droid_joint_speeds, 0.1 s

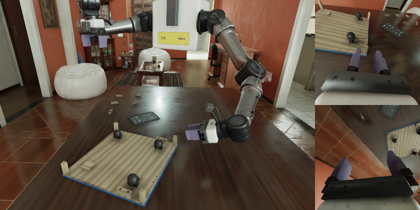R joints 77 31 -59 96 81 -115 59, 547 -166 381, 0 0 -100, 0 100 0, 94. L joints 37 42 -46 52 134 -76 74, 561 328 81, 14 -94 -31, -99 -15 0, 34. Torso joints 380. Base. Camera 1181 548 466, -79 -47 -39, -52 86 1

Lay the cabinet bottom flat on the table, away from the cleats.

[0.00, 0.00, 0.00, 0.00, 0.00, 0.00, 0.00, 0.00, 0.02, -0.22, -0.01, -0.31, -0.07, -0.03, -0.17, 0.64, 0.000, 0.000, 0.000, 0.00]
